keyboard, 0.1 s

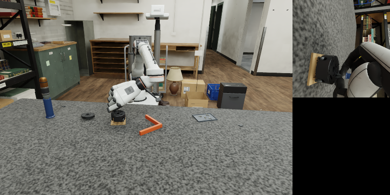R -176 426 913, -59 69 43, -62 -3 -79, 0, tips 25 51 154, 26 80 156, 9 64 89, -14 61 79, -31 60 72. Base. Camera 487, 0 36 93, 100 -1 0

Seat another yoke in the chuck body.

> d1 s1 e1
